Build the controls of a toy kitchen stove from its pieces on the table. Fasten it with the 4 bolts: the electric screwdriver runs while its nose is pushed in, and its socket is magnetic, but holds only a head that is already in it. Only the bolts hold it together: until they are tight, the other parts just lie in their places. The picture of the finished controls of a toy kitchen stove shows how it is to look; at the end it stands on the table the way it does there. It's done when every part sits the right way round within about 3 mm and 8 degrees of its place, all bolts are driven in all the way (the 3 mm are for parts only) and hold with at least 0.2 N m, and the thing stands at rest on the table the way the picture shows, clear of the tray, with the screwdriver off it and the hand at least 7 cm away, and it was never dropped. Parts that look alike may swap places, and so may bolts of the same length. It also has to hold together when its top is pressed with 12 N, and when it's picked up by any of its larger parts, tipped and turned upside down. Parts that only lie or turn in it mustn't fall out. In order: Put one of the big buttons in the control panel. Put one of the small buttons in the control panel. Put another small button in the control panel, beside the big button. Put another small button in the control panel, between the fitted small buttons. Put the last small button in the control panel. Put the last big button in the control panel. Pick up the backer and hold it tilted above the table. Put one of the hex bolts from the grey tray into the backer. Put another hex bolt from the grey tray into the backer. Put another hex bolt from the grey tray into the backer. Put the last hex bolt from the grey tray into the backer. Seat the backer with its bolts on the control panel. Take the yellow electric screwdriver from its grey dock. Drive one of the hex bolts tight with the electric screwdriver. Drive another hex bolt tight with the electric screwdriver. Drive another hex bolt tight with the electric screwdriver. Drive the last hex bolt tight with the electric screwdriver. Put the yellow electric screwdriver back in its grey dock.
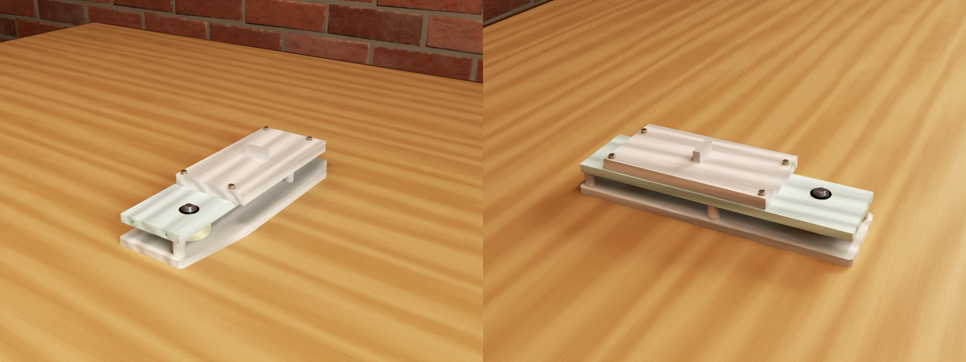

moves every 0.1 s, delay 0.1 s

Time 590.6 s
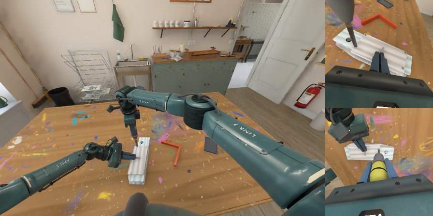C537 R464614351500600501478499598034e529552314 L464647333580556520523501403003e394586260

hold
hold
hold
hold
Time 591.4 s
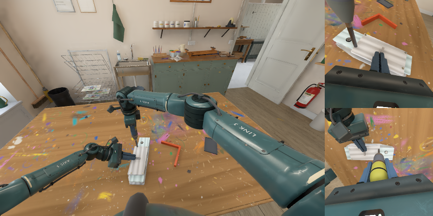C537 R464615351500600501478499598034e529551314 L464648333580556520523501403003e395586260

hold
R500505500
hold
hold
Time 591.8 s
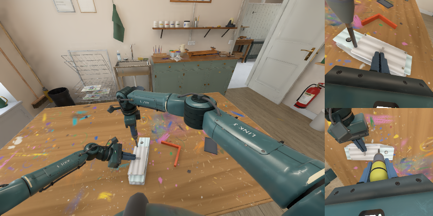C537 R464615351500600501478499598034e529551314 L464648333580556520523501403003e395586260

hold
R500505501
hold
hold
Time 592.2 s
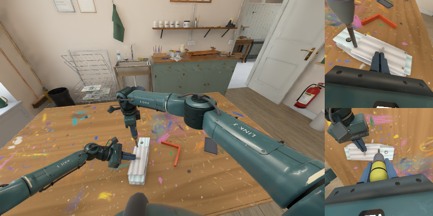C537 R464615351500600501478499598034e529552313 L464648333580556520523501403003e395586260

R500505500
hold
R500506500
hold
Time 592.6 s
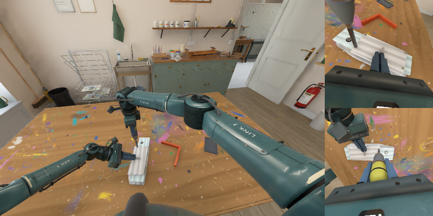C537 R464615351500600501478499598034e529552313 L464648333580556520523501403003e395586260

R500505501
hold
hold
R500505500
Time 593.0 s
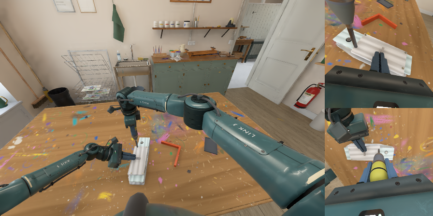C537 R464615351500600501478499598034e528552313 L464648333580556520523501403003e395586260

hold
R500506500
hold
R500505501
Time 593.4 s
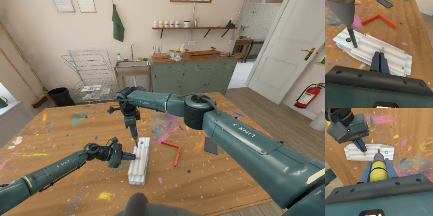C537 R464616351500600501478499598034e529552313 L464648333580556520523501403003e395586260

hold
hold
R500505500
hold
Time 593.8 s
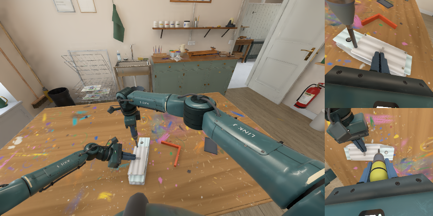C537 R464616351501600501478499598034e528552313 L464648333580556520523501403003e395586260

hold
R500506501
hold
R500505500
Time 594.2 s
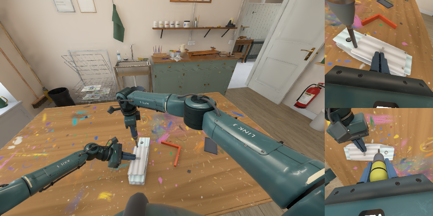C537 R464616351500600501478499598034e528552313 L464648333580556520523501403003e395586260

hold
hold
hold
hold
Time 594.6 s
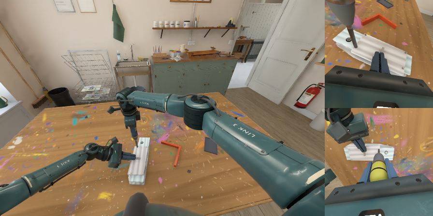C537 R464616351501600501478499598034e529552313 L464648333580556520523501403003e395586260

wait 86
R500504501
R501498501
R501491500
R503486500500501500500
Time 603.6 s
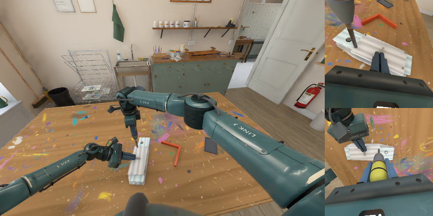C537 R465615351500600501478499598034e530551314 L464648333581556519523501403003e395586259

R507480499500502499500
R518480498500505500500
R530481497499508500500e538486512
R542482497499510500500
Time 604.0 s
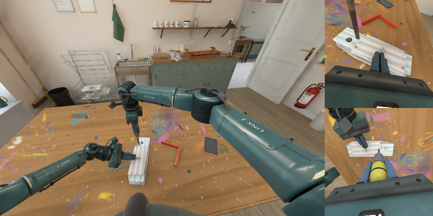C537 R472606350500600501485499599034e539546317 L464647333581556520523501403003e394586259

R548483495499512500500 L499507497
R551486493500513500500 L499500498
R552489492500513499500 L499492499499500502527
R552490491499513499500 L498482500499500503500
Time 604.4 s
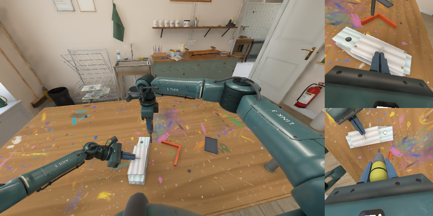C537 R489600347500600501500499600034e556542319 L464646332580557519523500403003e393585259

R552490491499513500500 L494475500499500506500
R553490492500513500500 L485475500497500513500
R554491494500513500500 L477477499495500520500
R554493494499513500500 L470481499493500526500
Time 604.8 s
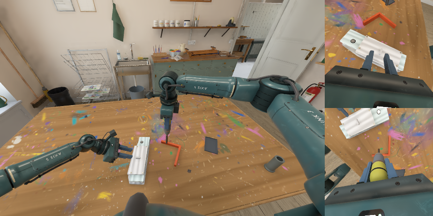C537 R514596344500600501521499598034e583539315 L458635332568571516523500403030e387572261

R553495493499512500500 L466484499493500529500e495457516
R552494492500512500500 L464486500493500530500
R551494491500513499500 L464486500493500529500
R550494492499513499500 L467489500493500526500
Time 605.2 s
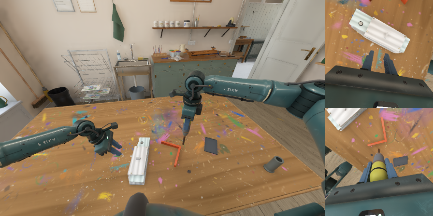C537 R536595340500600501538499592034e602539305 L444630332534594508523500403030e386558268

R550494494499513500500 L472490500494500523500
R551495493500513500500 L477491500495500519500
R551495492500513500500 L482491499496500515500
R552494493500513500500 L488494499497500511500
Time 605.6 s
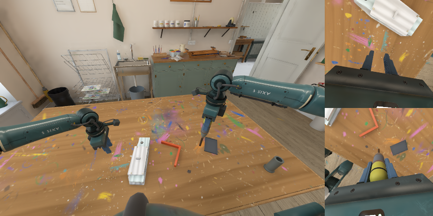C537 R557593337500600500555500584034e616540292 L434626332506600501524500403030e388551272

R552494494500513499500 L493497499498500507500
R551497493500512499500 L497499500
R550500492500512500500
R551500491500513500500
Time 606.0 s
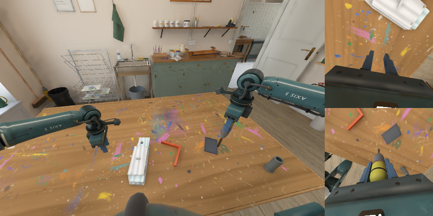C537 R576592335501600500568499574034e624540281 L432625332500600499524499403030e389550274

R552498491500513500500
R554498492500513499500
R555499493500513499500 L500500500
R554498493500513500500
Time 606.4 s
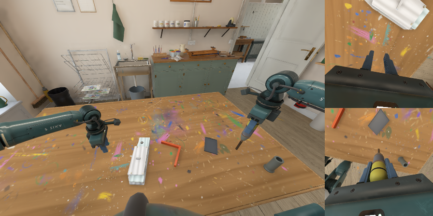C537 R601592331501600500582499558034e632541263 L432625332500600499524499403030e389550274

R553496494500513500500
R552496494500512500500
R551497494500512499500
R547499494500511499500e502504488
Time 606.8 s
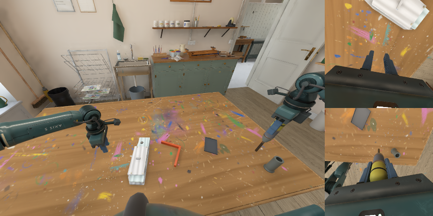C537 R623591328500600500591500542034e634541255 L432625332500600499524499403030e389550274

R543501494500510499500 Le500498501
R538502495500509500500
R533503495500508500500
R528504495500507500500
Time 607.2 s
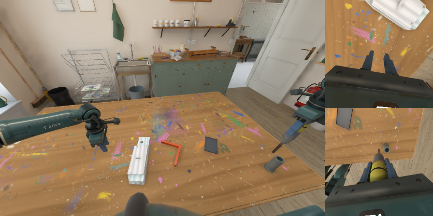C537 R639591326500600500596500530034e635541252 L432624332500600499524499403030e389549274

R524505496500507499500
R520505498500505499500
R516507499500504500500
R509508500
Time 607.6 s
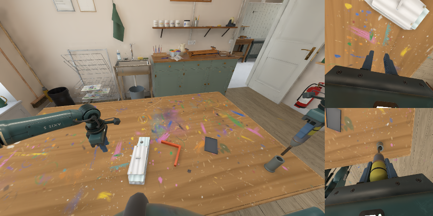C537 R648594325501600499598499522034e635541252 L432624332500600499524499403030e389549274

R503509500
R500507499
R499505499
hold
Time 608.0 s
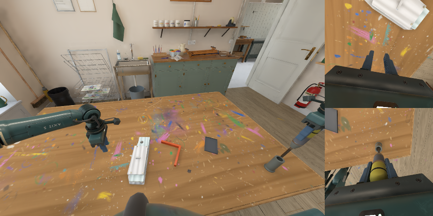C537 R649597325501600500598499521034e635541252 L432624332500600499524499403030e389549274

hold
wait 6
R500500499
R500503499
R500507499
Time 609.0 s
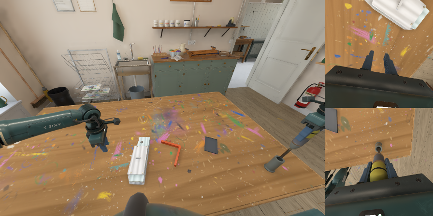C537 R649598324501600500598499521034e635541252 L432624332500600499524499403030e389549274

R500512500
R499516499
R500518499
R500518499
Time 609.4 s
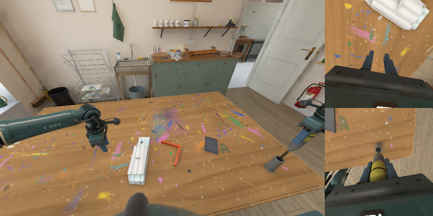C537 R649603324501600499598499521034e635541252 L432624332500600499524499403030e389549274

R500517499
R500517500
R500515500
R499514500
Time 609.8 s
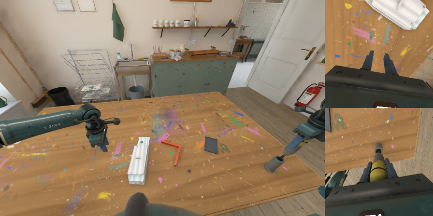C537 R649612324501600500598499521034e634542253 L432624332500600499524499403030e389549274

R499511500
R499510500
R499510500
R499509500
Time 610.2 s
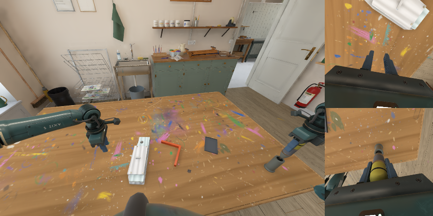C537 R649617324501600499598499521034e634542254 L432624332500600499524499403030e389549274

R500508501
R500507501
R501506501
R501505500
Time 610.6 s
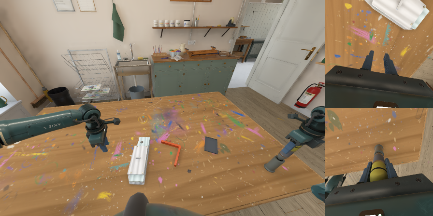C537 R648621325501600499598499522034e634542256 L432624332500600499524499403030e389549274

R501504500
R500503501
R500503501
hold
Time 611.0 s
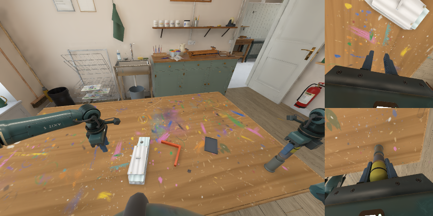C537 R649623325500600499598500521034e634543257 L432624332500600499524499403030e389549274

R500501501
hold
hold
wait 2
R500501502501500500526
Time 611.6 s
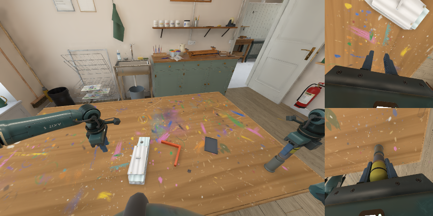C537 R649623324501600499598500521034e634543257 L432624332500600499524499403030e389549274

hold
hold
hold
hold
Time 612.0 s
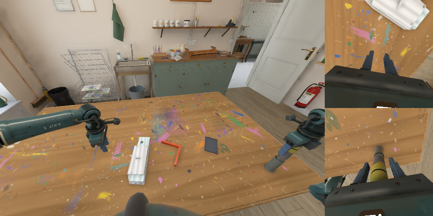C537 R649623325501600500598499521060e634543257 L432624332500600499524499403030e389549274

hold
R500498499
R500492499
R500484500
R500474501
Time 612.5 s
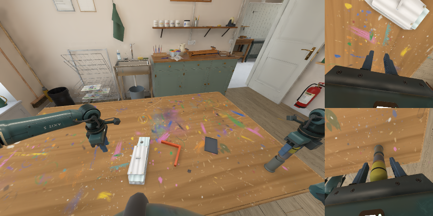C537 R649621324501600499598499521060e634542255 L432624332500600499524499403030e389549274

R500466501
R500463501
R499465501
R500471500
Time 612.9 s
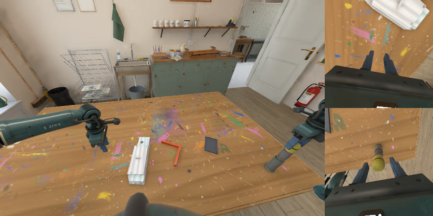C537 R649607325501600500598499521060e635541253 L432624332500600499524499403030e389549274

R500478499
R500485499
R500491500
R500496500
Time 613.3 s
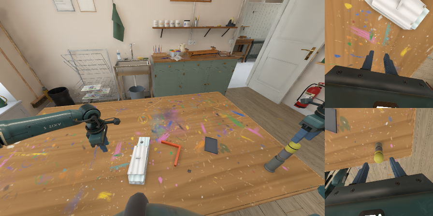C537 R649599325501600500598499521060e635541252 L432624332500600499524499403030e389549274

hold
hold
hold
hold
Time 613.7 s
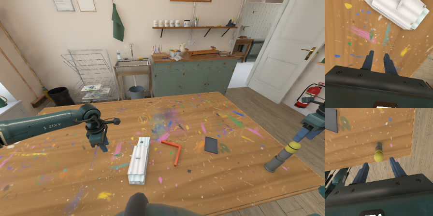C537 R649598325501600500598499521060e635541252 L432624332500600499524499403030e389549274

hold
hold
hold
hold
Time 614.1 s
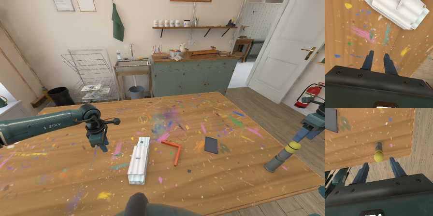C537 R649598325501600500598499521060e635541252 L432624332500600499524499403030e389549274

hold
hold
hold
hold
